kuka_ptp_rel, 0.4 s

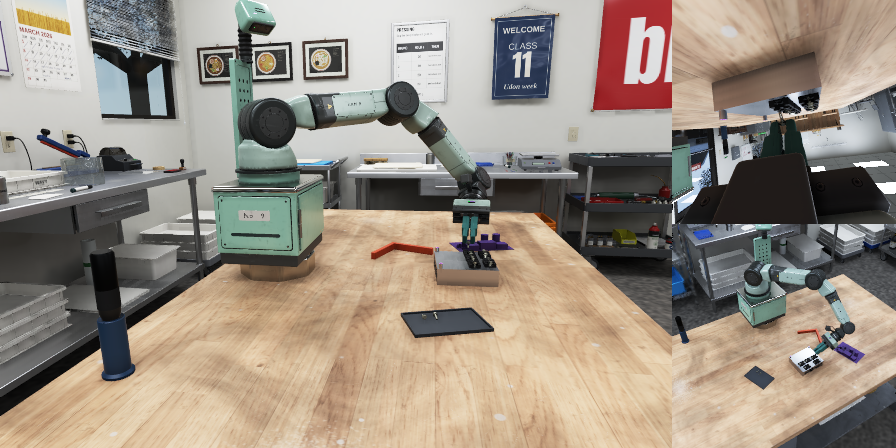R joints -39 77 -15 65 -29 80 -37, 489 85 84, -11 -85 -52, 99 -13 0, 8. Camera 391 -1065 372, -21 95 -22, 98 21 -2

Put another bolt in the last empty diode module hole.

PTP_REL {A1 0.19, A2 1.36, A3 0.13, A4 -1.17, A5 0.08, A6 -0.09, A7 0.23}
GRIP(0.3)
